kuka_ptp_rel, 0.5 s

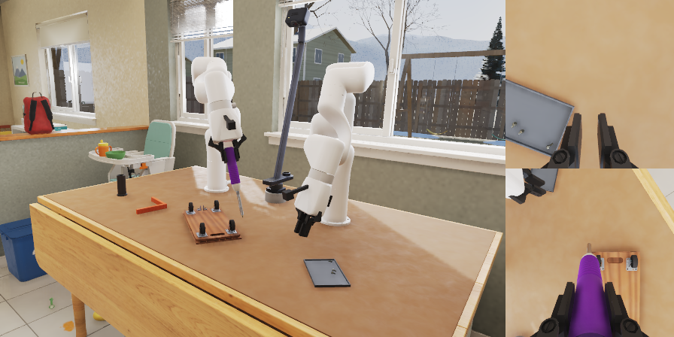R joints 43 11 3 99 12 54 -16, 448 127 289, 6 33 -94, 84 -53 -13, 31. L joints -19 -13 6 160 38 23 -71, 418 403 99, 30 -15 -94, -42 -91 1, 17. Camera 1305 929 500, -76 -62 -21, -64 77 2

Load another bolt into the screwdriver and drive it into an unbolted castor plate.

R: PTP_REL {A1 6.22, A2 6.11, A3 -2.01, A4 -13.57, A5 -11.73, A6 18.84, A7 32.76}
R: GRIP(0.0)
L: PTP_REL {A1 -15.28, A2 9.85, A3 6.27, A4 -11.80, A5 -29.26, A6 6.25, A7 46.61}
